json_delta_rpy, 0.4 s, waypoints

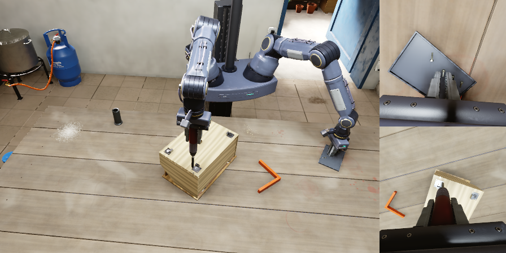R 608 -330 324, 0 0 -100, -42 -91 0, 32. L 514 389 15, 0 0 -100, -99 15 0, 10. Base. Camera 1309 -475 1033, -73 14 -67, 18 98 1

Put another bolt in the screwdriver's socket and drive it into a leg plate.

{"right": {"position": {"x": 1.5, "y": -2.3, "z": 1.1}, "rotation": {"roll": 0.2, "pitch": 0.2, "yaw": 0.0}, "grip": 0.20}, "left": {"position": {"x": 0.0, "y": 0.2, "z": -0.5}}}
